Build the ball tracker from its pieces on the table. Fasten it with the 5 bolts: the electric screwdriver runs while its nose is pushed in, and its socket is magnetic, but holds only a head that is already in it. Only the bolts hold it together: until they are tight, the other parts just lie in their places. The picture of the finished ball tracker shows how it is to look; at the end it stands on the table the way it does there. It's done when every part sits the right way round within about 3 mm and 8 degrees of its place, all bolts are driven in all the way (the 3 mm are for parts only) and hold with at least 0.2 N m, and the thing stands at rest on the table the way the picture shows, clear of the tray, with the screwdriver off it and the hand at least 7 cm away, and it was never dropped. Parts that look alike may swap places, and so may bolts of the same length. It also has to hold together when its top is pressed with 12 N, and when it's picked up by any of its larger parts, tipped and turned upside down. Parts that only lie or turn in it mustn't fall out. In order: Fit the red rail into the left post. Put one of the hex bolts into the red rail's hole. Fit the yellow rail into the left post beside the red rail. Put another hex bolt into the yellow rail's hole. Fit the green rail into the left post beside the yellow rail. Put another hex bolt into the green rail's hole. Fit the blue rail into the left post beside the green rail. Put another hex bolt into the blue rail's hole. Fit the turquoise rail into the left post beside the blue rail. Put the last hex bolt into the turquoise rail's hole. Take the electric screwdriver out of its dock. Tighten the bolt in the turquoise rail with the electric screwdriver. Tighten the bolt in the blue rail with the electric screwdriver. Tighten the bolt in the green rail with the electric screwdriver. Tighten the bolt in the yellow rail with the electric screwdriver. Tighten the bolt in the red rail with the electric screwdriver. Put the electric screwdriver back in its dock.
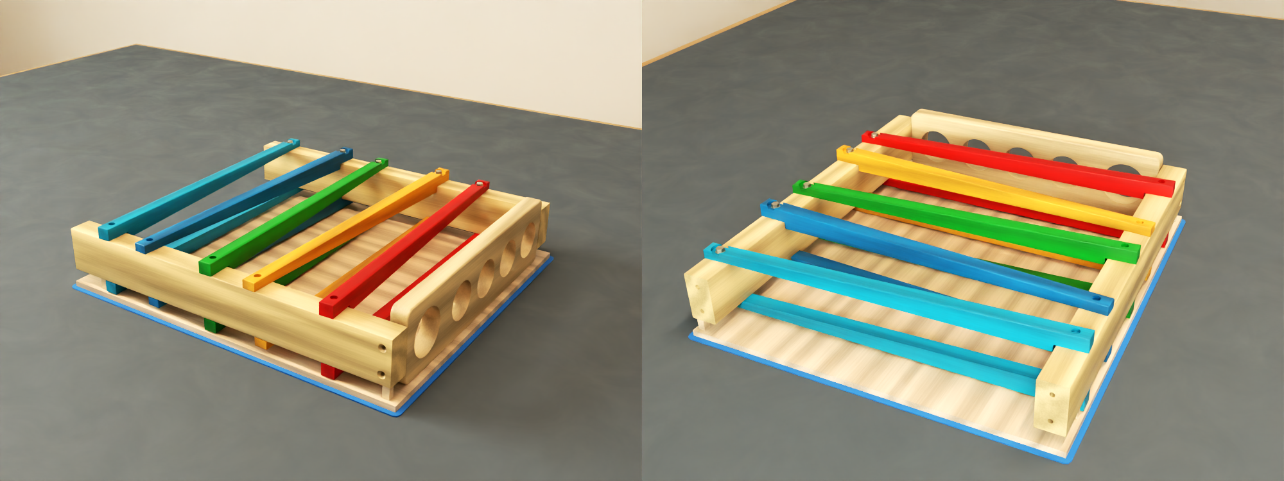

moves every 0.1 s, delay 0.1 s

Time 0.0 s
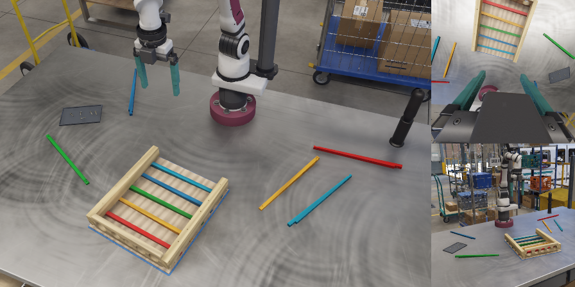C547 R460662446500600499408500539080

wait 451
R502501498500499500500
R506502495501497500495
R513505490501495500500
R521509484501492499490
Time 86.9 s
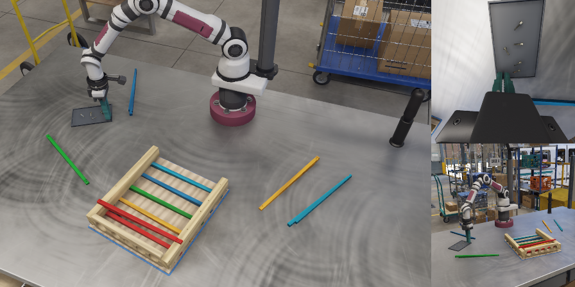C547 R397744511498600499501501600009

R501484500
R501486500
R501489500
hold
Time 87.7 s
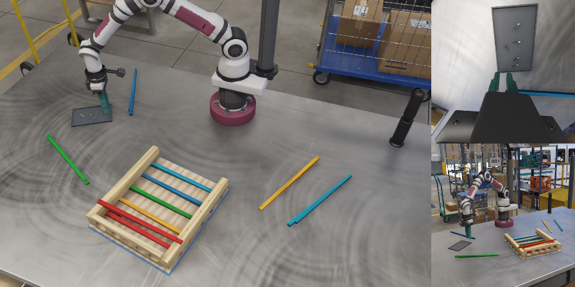C547 R398737511498600499501501600015

hold
hold
hold
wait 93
R498501501500497500500
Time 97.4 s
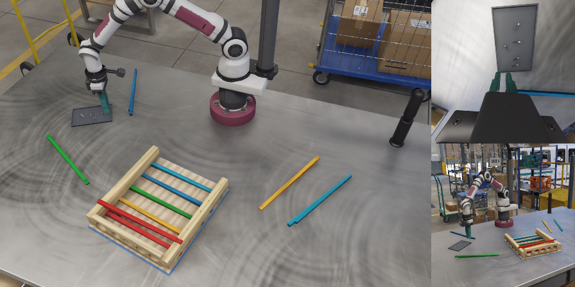C547 R398737511498600499501501600012

R497501502500492500500
R495502503500486500500
R492503504500479500504
R489504505500473500500
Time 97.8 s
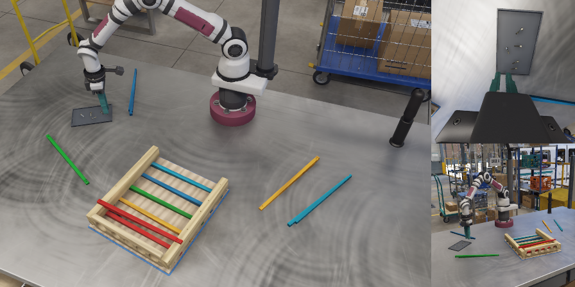C547 R396738512499600498485501599012

R488504505501470500500
R487504506501468501500
R487503506500468501500
R487503506500468501500
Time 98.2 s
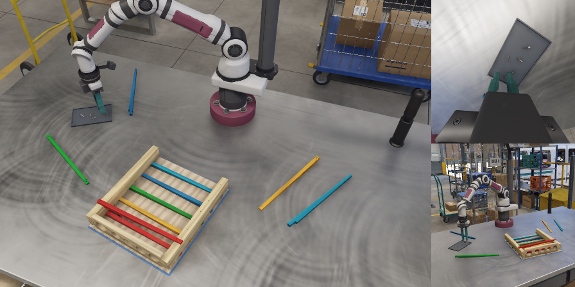C547 R391739515500600498442501581016

R488504505500468501500
R487504505500468501503
R487504505500467500500
R487503506500467500500
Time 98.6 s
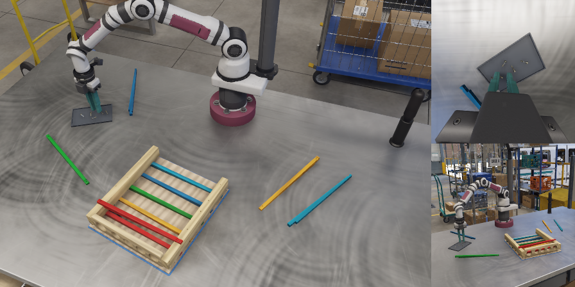C547 R385741518501600498410501544017

R488503506500469501496
R489503505500472501500
R491503504500476501500
R493502503500483501500
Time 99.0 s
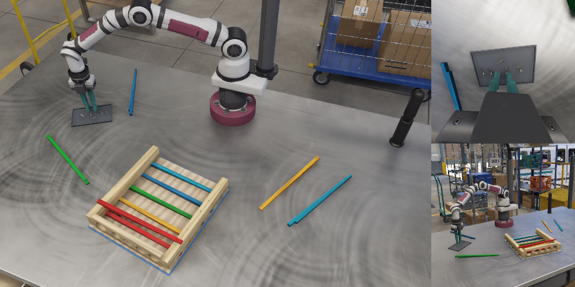C547 R380742520502600498400502500015

R496501502500490501500
R498500501
R499500500500499500500
hold
